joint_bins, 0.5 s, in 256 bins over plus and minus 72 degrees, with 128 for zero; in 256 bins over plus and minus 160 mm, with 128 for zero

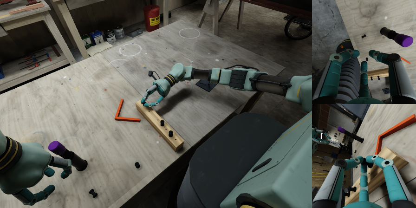R joints 52 23 -61 63 -66 67 -107, 566 29 97, -1 97 -23, 0 -23 -97, 9, tips 0 -10 146, 11 7 146, -12 7 146. L joints 107 75 -92 114 -125 127 12, 388 408 259, 0 0 -100, 96 28 0, 27, tips 0 22 146, 19 -10 146, -19 -10 146. Torso joints 335. Base. Camera 151 245 661, 51 -35 -78, -61 -79 -5

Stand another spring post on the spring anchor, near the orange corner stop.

127 125 128 122 128 130 123 0 128 128 128 128 128 128 128 128 128 128 128 128 128 128 128 128 50 128 128 128 128 128 128 128 128 128 128 128 128 128
